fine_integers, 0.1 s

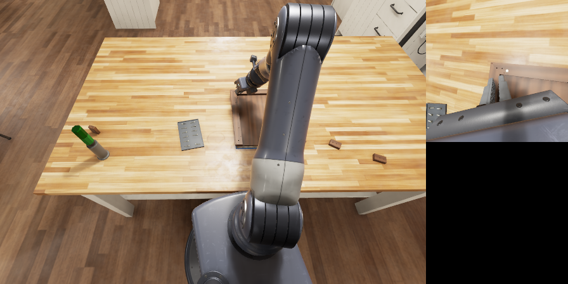R 630 -124 825, 46 22 -86, 21 -97 -14, 11. Base. Camera 8 138 1481, 50 -11 -86, -22 -98 0
63026,-12360,82525,-28548,-2485,-7290,1101,0,0,0

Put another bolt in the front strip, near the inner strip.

60456,-9076,82944,-27468,1074,-5550,1102,0,-2,0
